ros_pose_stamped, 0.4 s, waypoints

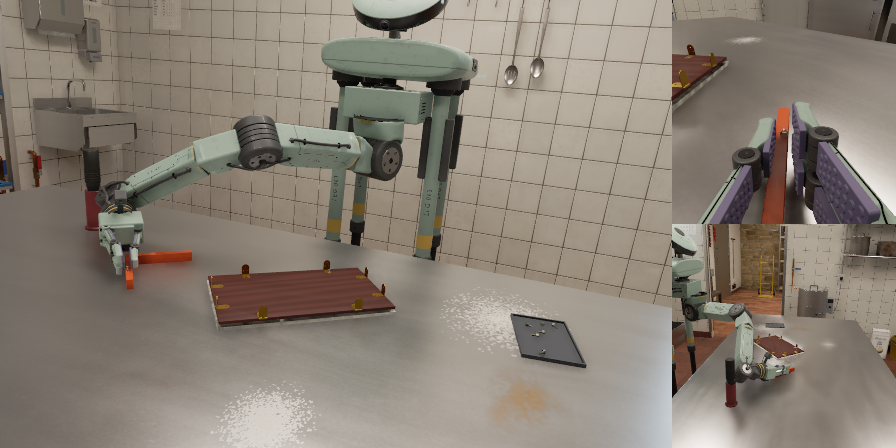R 783 -323 34, 68 70 -22, 72 -69 0, 13. Base. Camera 1493 331 403, -91 -30 -29, -34 94 8
pose: {position: {x: 0.7831, y: -0.3233, z: 0.0338}, orientation: {x: -0.719, y: -0.308, z: -0.574, w: 0.243}}
gripper: {position: 0.0126}
base: {forward: 0.0000, left: 0.0000, turn_left: 0.000}

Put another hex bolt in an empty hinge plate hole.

pose: {position: {x: 0.7861, y: -0.3201, z: 0.0338}, orientation: {x: -0.717, y: -0.312, z: -0.572, w: 0.247}}
base: {forward: -0.0001, left: 0.0000, turn_left: 0.000}
